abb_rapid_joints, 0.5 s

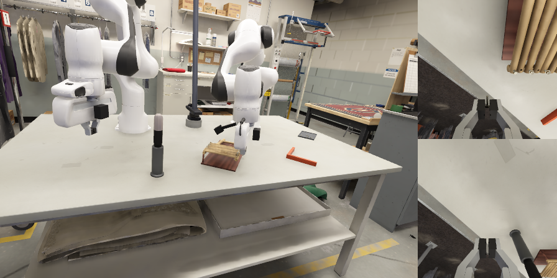R joints -30 12 14 129 -4 39 -66, 577 -506 171, 0 1 -100, -80 60 1, 3. L joints 51 43 -20 91 12 48 80, 647 -19 112, 5 7 -100, -79 61 0, 6. Camera 1292 -425 406, -87 36 -33, 35 93 10
T_ROB_R: MoveAbsJ [-29.6,12.4,13.7,129.0,-4.2,39.2,-66.2], vmax, fine, tool0;
T_ROB_R: g_MoveTo 2.7;
T_ROB_L: MoveAbsJ [50.8,43.5,-20.4,91.0,11.8,47.7,79.9], vmax, fine, tool0;
T_ROB_L: g_MoveTo 6.0;

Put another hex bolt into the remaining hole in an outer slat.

T_ROB_R: MoveAbsJ [-29.5,12.4,13.7,129.1,-4.7,39.2,-65.9], vmax, fine, tool0;
T_ROB_R: g_MoveTo 6.4;
T_ROB_L: MoveAbsJ [76.5,44.1,-33.7,96.5,-3.8,50.0,104.7], vmax, fine, tool0;
T_ROB_L: g_MoveTo 3.5;
